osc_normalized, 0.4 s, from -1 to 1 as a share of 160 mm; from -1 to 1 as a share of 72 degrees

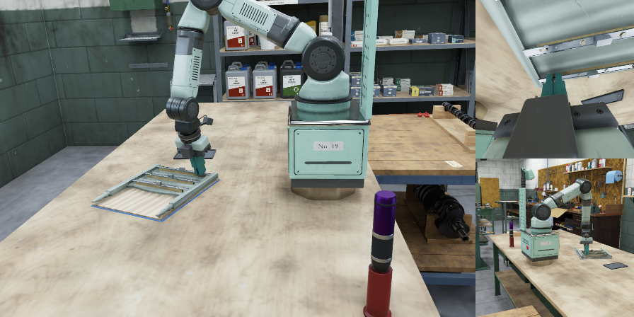R 382 -43 801, -10 -28 -96, 94 -34 0, 5. Camera 81 1213 1284, 13 -93 -33, -99 -12 -5

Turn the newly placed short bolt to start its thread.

[0.000, 0.000, 0.000, 0.000, 0.000, 0.000, 0.57]
